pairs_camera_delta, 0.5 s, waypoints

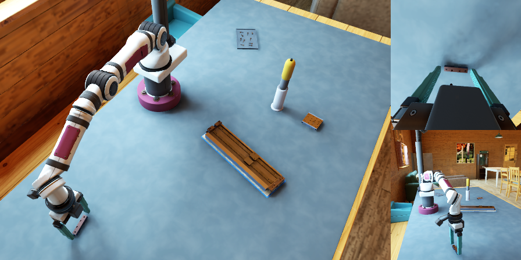R -345 274 951, 0 61 79, -35 74 -57, 75. Camera 946, 0 -61 -80

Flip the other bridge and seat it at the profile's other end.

position x=+0 y=+6 z=+6 rotation rx=-0.2 ry=+0.0 rz=+0.1 grip=-40
